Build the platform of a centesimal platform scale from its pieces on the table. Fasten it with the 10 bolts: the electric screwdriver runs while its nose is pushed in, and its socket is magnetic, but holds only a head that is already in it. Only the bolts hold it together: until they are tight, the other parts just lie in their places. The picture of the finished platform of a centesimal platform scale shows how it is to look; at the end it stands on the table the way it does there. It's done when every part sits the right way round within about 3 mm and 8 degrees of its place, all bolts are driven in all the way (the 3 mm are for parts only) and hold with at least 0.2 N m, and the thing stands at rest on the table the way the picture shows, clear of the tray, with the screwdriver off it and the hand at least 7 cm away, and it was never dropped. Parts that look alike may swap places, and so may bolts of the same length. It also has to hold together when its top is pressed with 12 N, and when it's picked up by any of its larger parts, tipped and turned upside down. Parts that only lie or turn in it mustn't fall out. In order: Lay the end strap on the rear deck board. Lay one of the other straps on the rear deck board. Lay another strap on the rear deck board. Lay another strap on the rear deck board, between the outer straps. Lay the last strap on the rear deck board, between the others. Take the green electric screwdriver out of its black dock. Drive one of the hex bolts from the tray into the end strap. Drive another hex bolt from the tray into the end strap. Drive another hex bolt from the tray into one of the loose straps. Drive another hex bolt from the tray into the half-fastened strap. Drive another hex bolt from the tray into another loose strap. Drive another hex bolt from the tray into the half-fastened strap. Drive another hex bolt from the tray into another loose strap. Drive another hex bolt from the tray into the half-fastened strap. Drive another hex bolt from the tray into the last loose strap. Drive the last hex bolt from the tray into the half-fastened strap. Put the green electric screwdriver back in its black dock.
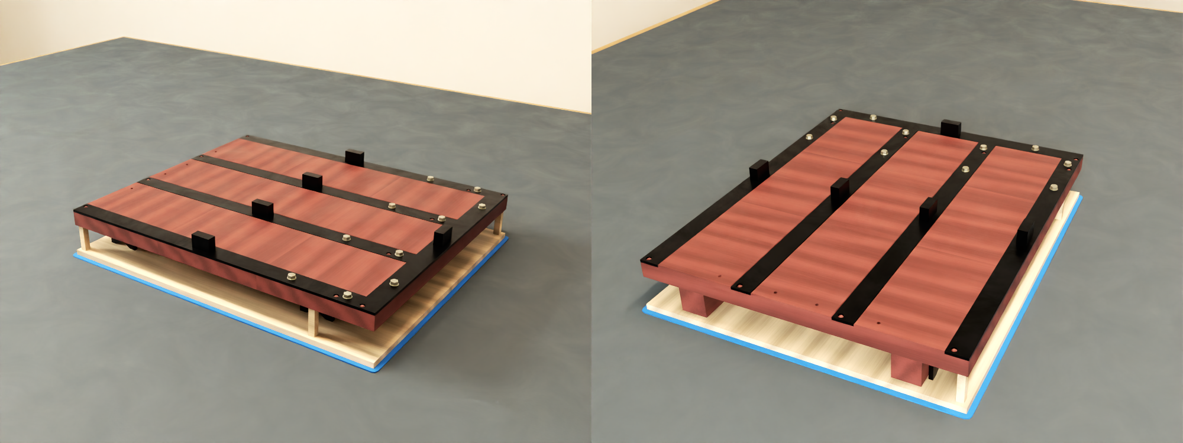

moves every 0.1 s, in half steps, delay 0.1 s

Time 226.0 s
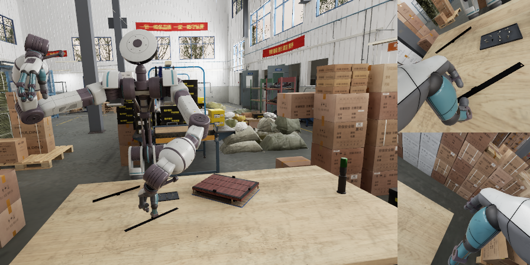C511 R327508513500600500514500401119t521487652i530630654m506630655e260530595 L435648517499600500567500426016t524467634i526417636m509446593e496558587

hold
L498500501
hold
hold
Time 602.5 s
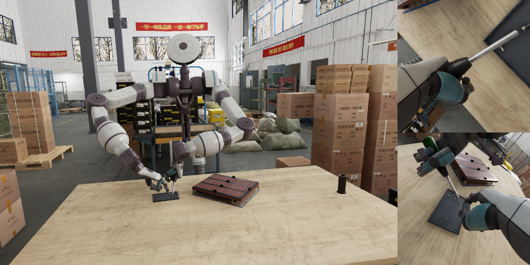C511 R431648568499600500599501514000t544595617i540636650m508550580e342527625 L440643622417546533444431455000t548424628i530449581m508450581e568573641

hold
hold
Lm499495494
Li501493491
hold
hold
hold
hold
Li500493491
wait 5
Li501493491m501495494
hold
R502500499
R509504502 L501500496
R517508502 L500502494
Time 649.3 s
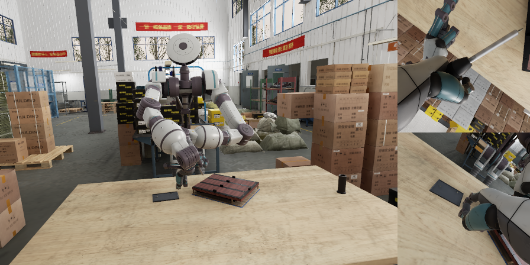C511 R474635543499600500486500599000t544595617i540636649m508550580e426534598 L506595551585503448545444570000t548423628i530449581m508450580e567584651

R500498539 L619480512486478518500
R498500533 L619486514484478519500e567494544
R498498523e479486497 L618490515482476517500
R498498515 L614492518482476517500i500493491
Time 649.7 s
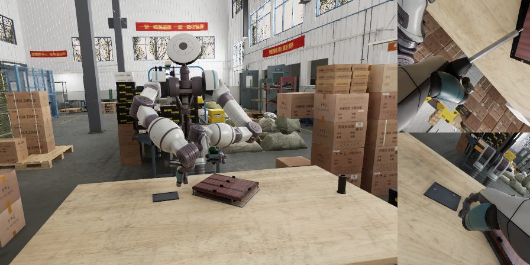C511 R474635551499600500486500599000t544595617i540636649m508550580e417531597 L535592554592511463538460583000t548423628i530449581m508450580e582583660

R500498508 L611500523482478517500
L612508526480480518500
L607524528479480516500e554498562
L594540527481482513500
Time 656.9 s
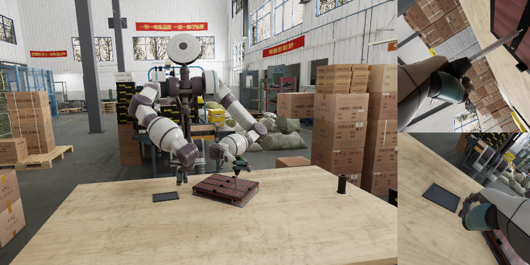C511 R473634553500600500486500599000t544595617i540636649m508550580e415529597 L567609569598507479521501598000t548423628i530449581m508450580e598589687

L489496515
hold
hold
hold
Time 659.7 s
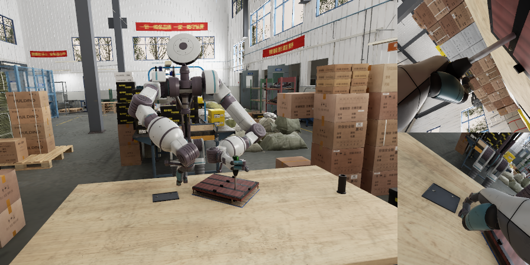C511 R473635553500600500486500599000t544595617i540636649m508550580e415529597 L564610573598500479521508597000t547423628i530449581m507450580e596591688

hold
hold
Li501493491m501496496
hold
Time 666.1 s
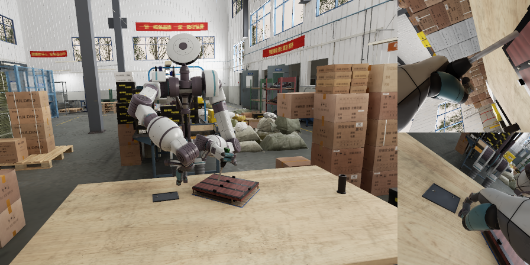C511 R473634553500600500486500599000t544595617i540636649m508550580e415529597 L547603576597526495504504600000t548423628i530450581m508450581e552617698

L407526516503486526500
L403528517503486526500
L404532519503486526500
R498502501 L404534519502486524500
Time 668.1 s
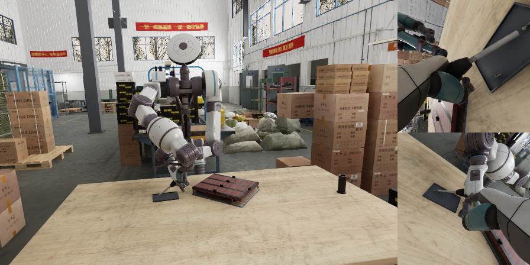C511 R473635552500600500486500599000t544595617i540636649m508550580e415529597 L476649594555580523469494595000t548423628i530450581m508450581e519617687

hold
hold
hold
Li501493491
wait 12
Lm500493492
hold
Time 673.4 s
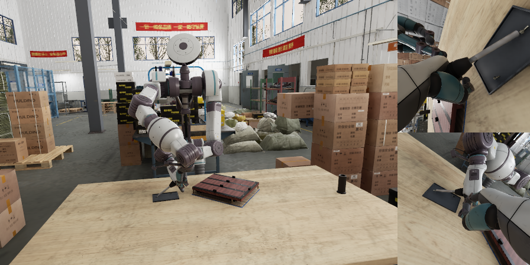C511 R473635553500600500486500599000t544595617i540636649m508550580e415530597 L475650593555580523469494595000t548423628i530450581m508450580e520616685

L496504499e502496493
L498506501m499492494e510496489
L500506500
L500506500
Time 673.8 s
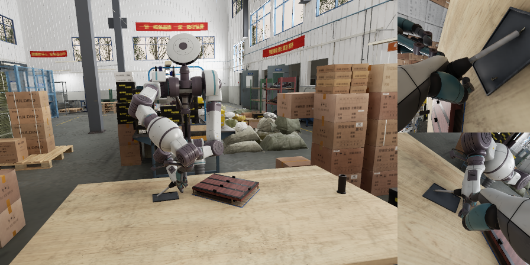C511 R473635552500600500486500599000t544595617i540636649m508550580e415529597 L474651593555580523469495595000t548423628i530450581m507450581e520615683

L496502499
L493498498
L493500498m500493493
L494500500
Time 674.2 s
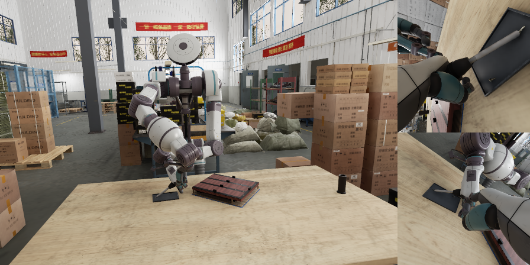C511 R473635552500600500486500599000t544595617i540636649m508550580e415529597 L473652593555581523469494595000t548423628i530450581m507450581e520615683

L494498500m501493493e501496489
L493498498e508492483
L493498498
L494498500
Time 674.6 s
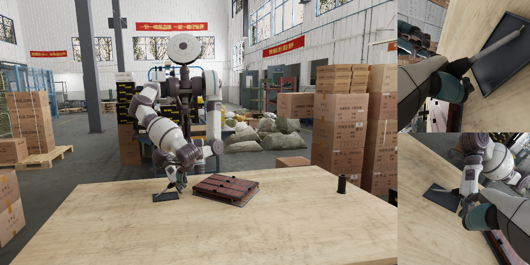C511 R473635552500600500486500599000t544595617i540636649m508550580e415529597 L472652592555581522469495595000t548423628i530450581m508450581e520614681

L494498500m500493492e499498490
L493498498e506494484
L495498497
L496498499i501492492
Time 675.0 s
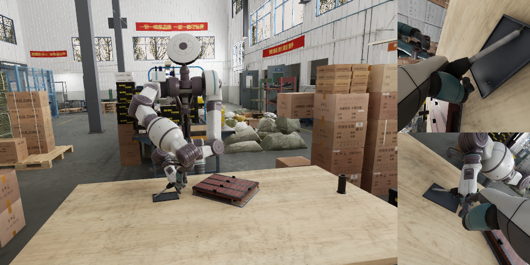C511 R473635553500600500486500599000t544595617i540636649m508550580e415530597 L471652592555581523469495595000t548423628i530450581m508450580e520614679

L494500502
L494498500
hold
L494498500
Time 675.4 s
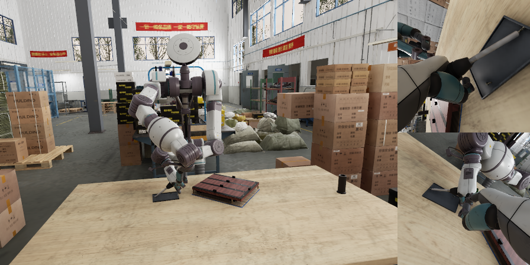C511 R473635553500600500486500599000t544595617i540636649m508550580e415530597 L471651592554581523468495595000t548423628i530450582m508450580e520613679

L494496500
L496494499
L498492499i502493492
L502488499
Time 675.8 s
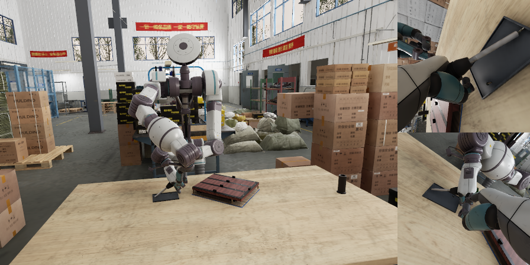C511 R473635552500600500486500599000t544595617i540636649m508550580e415530597 L470651592554581523468494595000t548423628i530450582m508450580e520613679

L504484501
L506484500e501502504
L507486502m500492493
L505490503
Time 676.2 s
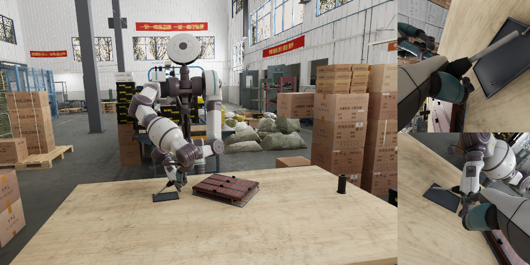C511 R473635552500600500486500599000t544595617i540636649m508550580e415529597 L471648592555581523469495595000t548423628i530450581m508450580e520613678

L502494501
Li501493492
L500498500
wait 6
Li500493492
hold
hold
hold
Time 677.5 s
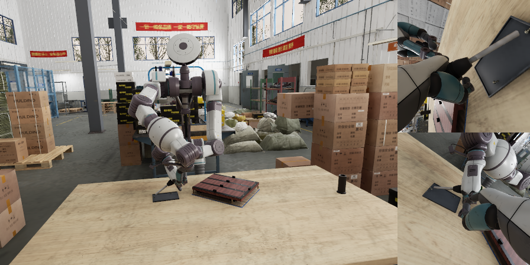C511 R473635552500600500486500599000t544595617i540636649m508550580e415529597 L472647592555581523469495595000t547423628i529450581m508450581e521613679

hold
Li501493491
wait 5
Li502493491
hold
hold
Lm499493492
hold
hold
hold
hold
Li501493492
Lm500493492
hold
hold
hold
Lm500492493
hold
hold
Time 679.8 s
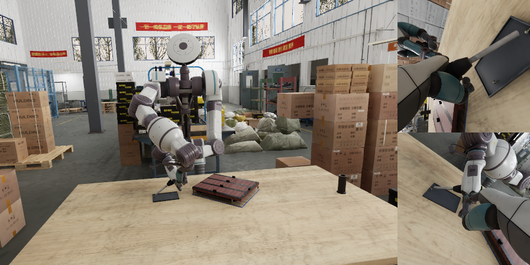C511 R473635552500600500486500599000t544595617i540636649m508550580e415530597 L472647592555581523469495595000t548423628i530450581m507450580e521613679

hold
hold
hold
Lm501493493
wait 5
Li500493492
Lm500492493
hold
hold
hold
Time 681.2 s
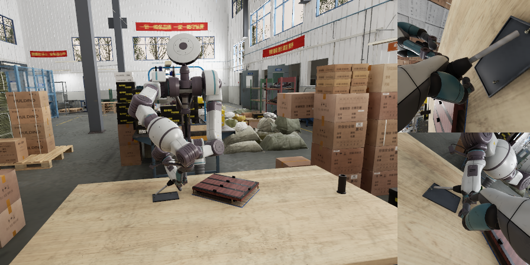C511 R473635552500600500486500599000t544595617i540636649m508550580e415530597 L472647592555581523469495595000t547423628i529450581m508450581e521613679

Li501493492m500493492
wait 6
Li502493492
hold
hold
Lm499492493
hold
hold
hold
Li501493492
hold
hold
Lm500493492
hold
hold
hold
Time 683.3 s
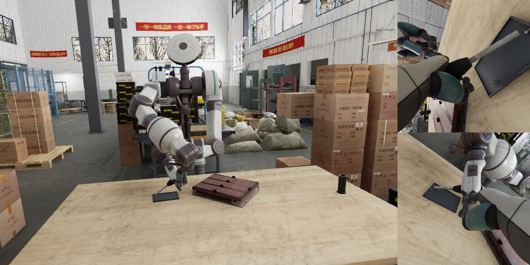C511 R473635552500600500486500599000t544595617i540636649m508550580e415530597 L472647592555581523469495595000t548423628i530450581m507450580e521613679

hold
Lm501492493
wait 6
Li500493492
Lm500493492
hold
hold
hold
Lm500493493
Li501493492
hold
hold
hold
hold
Li502493492
hold
hold
hold
hold
Lm499493493
hold
hold
hold
Li501493492
hold
hold
L500498500
L500490500499500502500m500493493
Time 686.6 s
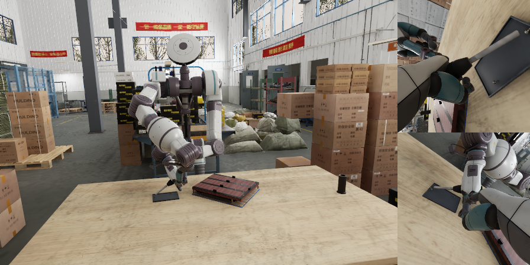C511 R473635552500600500486500599000t544595617i540636649m508550580e415530597 L472647592555581523469495595000t548423628i530450581m507450581e521613679

L502478501497498505500
L513464501496498507500
L526454497495498512500
L543446491495498514500m501493493
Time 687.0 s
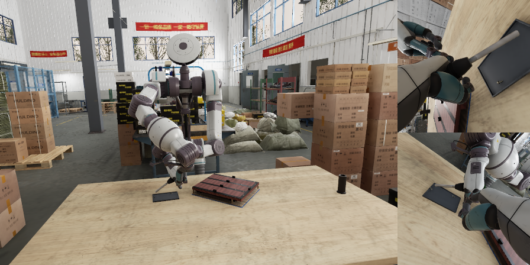C511 R473635552500600500486500599000t544595617i540636649m508550580e415529597 L473643593553582522468495595000t548423628i530450581m507450581e522614679

L555442488493496514500
L564440485493496514500
L567440487493496514500i500493491
L569440486493496514500
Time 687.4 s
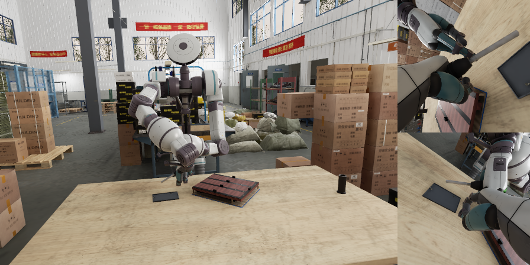C511 R473635552500600500486500599000t544595617i540636649m508550580e415530597 L483632590543588519467496594000t548423628i530450581m508450581e531614681

L569442488493496514500
L569444488491496515500e547496504
L569446486491494515500
L569454486491494515500m500493492
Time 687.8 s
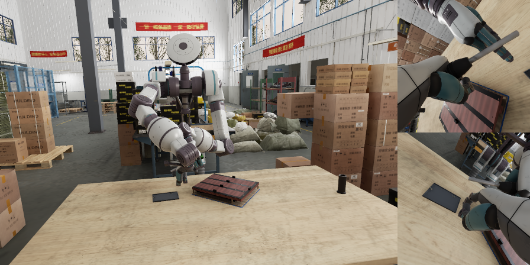C511 R473635552500600500486500599000t544595617i540636649m508550580e415530597 L497620587533593515465497593000t547423628i529450581m508450581e540614682

L565462487491494515500
L553482490491496515500i501493492
L541502491491496513500
L526516495492496510500
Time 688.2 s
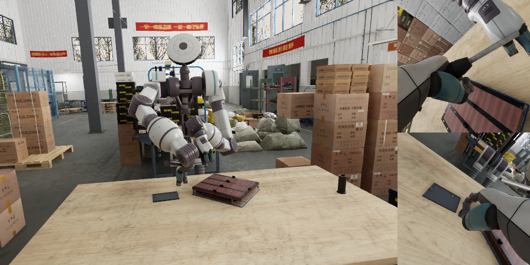C511 R473635552500600500486500599000t544595617i540636649m508550580e415529597 L509613585524596511461499592000t547423628i529450581m508450580e547614685

L510516499
L502510499
Li502493492
L500500500m499492493
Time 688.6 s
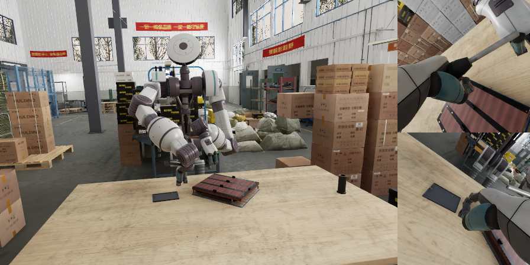C511 R473635552500600500486500599000t544595617i540636649m508550580e415529597 L514616584518598508460500591000t547423628i529450581m508450580e549615689

hold
hold
hold
hold
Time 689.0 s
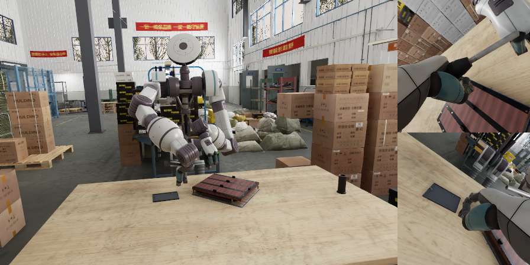C511 R473635552500600500486500599000t544595617i540636649m508550580e415530597 L514617584518598508460500592000t548423628i530450581m507450581e549615689

hold
Lm500493492
hold
hold
hold
hold
Li501493491m501493493
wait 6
Lm500492493
hold
hold
Li500493492
Lm499493492
hold
L500496500
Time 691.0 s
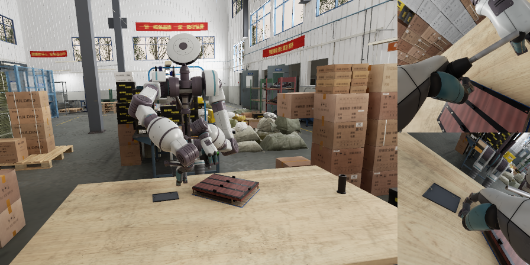C511 R473635552500600500486500599000t544595617i540636649m508550580e415530597 L514617584518598508460500592000t548423628i529450581m508450581e549615689

L500486500500500500500e506494490
R500500500 L496476501501500498500
L479480506504502491500i502493492
L455498512507502486500
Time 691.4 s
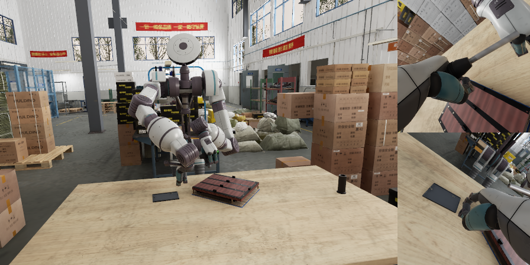C511 R473635552500600500486500599000t544595617i540636649m508550580e415529597 L514614584519598508460500592000t547423628i529450581m507450581e550614687

R498500501500498500500 L436520517508502483500m501493493
L428536517508502483500
R500498500 L428550519507504486500
L431556520505504488500e463506499
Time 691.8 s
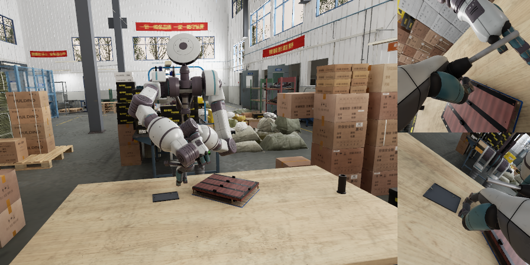C511 R473635552500600500486500599000t544595617i540636649m508550580e415529597 L503617587530594513461500592000t548423628i530450581m508450581e543614684

L431558520505502488500
L430556518505502488500
R500498500 L432558516505502488500
L433562513505502488500
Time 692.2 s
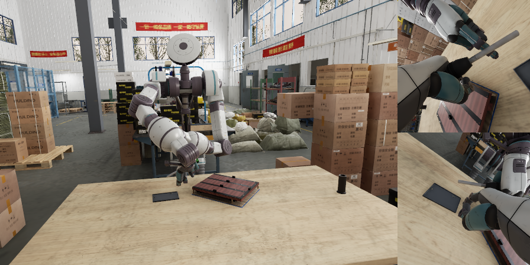C511 R473635552499600500485500599000t544595617i540636649m508550580e415529597 L488630591540590517463499593000t548423628i530450581m508450581e534615684

L437562512505502488500
L443558511503502489500e460498496
L457548509502502491500
L472538505502502493500
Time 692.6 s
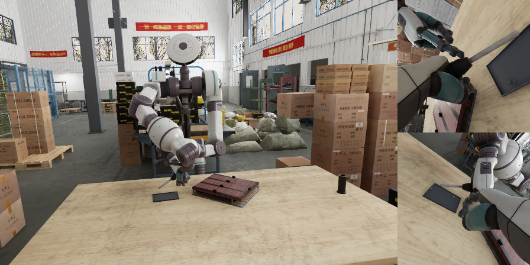C511 R473634553500600500486500599000t544595617i540636649m508550580e415529597 L475643594549585520464499593000t548423628i530450581m508450581e523615683

L486528504m499493492
L496518501
hold
hold
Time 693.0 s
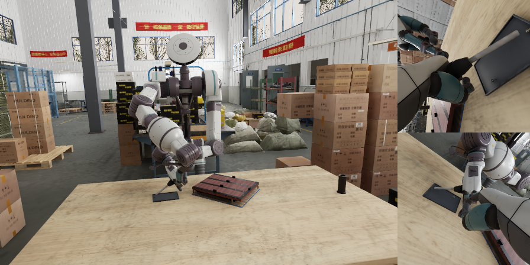C511 R473635552500600500486500599000t544595617i540636649m508550580e415529597 L472649595553582521464499593000t548423628i530450581m507450581e520615683

L500498500i501493491
hold
hold
Lm500492493
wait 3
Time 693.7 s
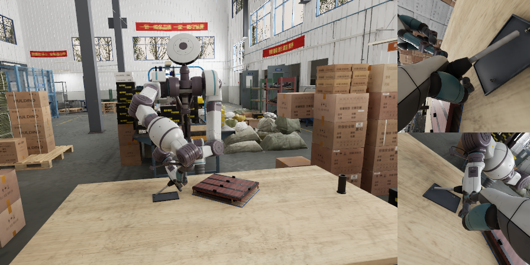C511 R473634552500600500486500599000t544595617i540636649m508550580e415529597 L472650595552583521464499593000t548423628i530450581m507450581e520615683

hold
Lm501493492
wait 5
Li500493492
hold
Lm500492493
hold
Li501493492
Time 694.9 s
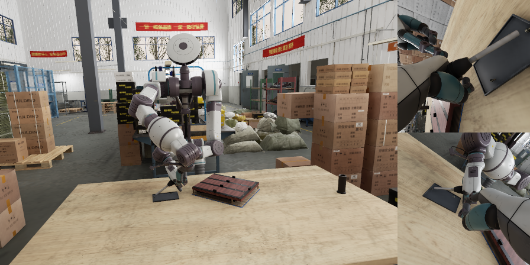C511 R473634552500600500486500599000t544595617i540636649m508550580e415529597 L472650595552583521464499593000t547423628i529450581m508450581e520615683

hold
Lm500493492
hold
hold
hold
hold
Li502493492
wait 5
Lm499493492
hold
hold
Li501493492
hold
hold
hold
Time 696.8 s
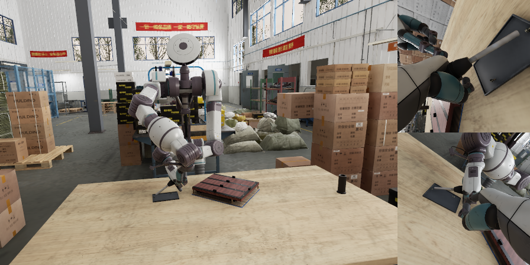C511 R473634552500600500486500599000t544595617i540636649m508550580e415529597 L472650595552583521464499593000t548423628i530450581m507450581e520615683

Lm500492493
hold
hold
hold
Lm501493492
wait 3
Li500493491
L496500501
L494502500
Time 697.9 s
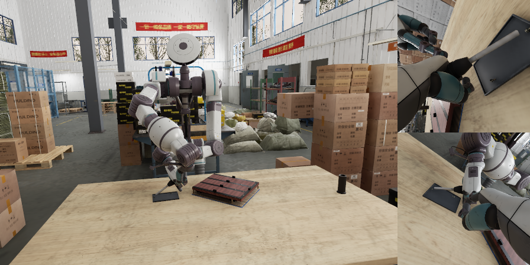C511 R473634552500600500486500599000t544595617i540636649m508550580e415529597 L472650595552583521464499593000t548423628i530450581m508450581e520615683

L491504498m500493492
L493506498e498498492
L494508500e505496488
L498508499i501493491
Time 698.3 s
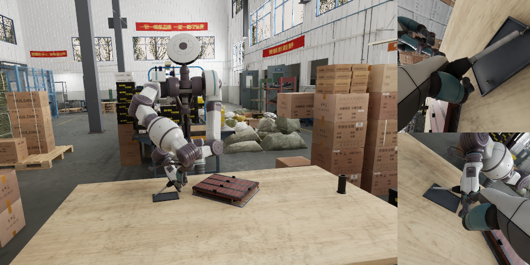C511 R473635553500600500486500599000t544595617i540636649m508550580e415529597 L470651594552583521464499593000t547423628i529450581m508450581e519615683

L498506499
L498506501
L496506501
L496504499
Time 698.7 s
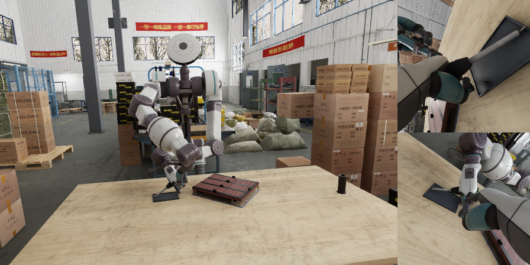C511 R473635553500600500486500599000t544595617i540636649m508550580e415529597 L470653594552583521464499593000t548423628i529450581m508450581e520615682

L498502499i502493492m499492493
hold
hold
hold
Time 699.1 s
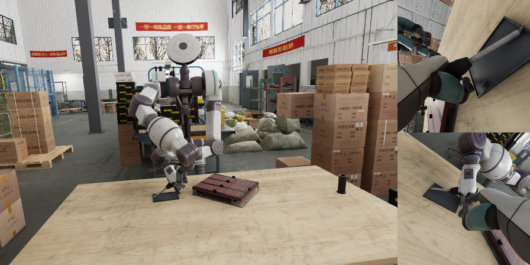C511 R473635552500600500486500599000t544595617i540636649m508550580e415529597 L469653594552583520464499593000t548423628i530450581m507450581e519615682

L498498501
Lm500493492
L498498499
L498496499500500500500
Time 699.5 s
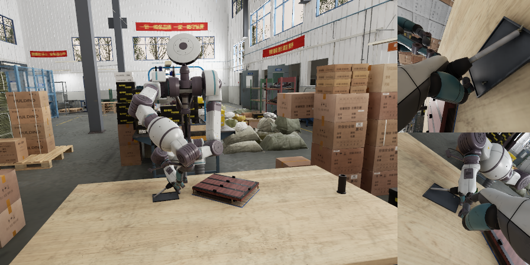C511 R473635553500600500486500599000t544595617i540636649m508550580e415529597 L469653594552583520464499593000t548423628i530450581m507450581e519615682

L500494500
L502490501i501493492
L504488501
L506486500
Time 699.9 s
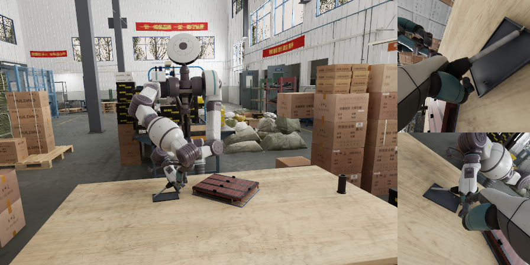C511 R473635552500600500486500599000t544595617i540636649m508550580e415529597 L470652594552583521464499593000t548423628i530450581m507450581e519615682

L507484502m501493492
L505486503
L504490501
L504494501
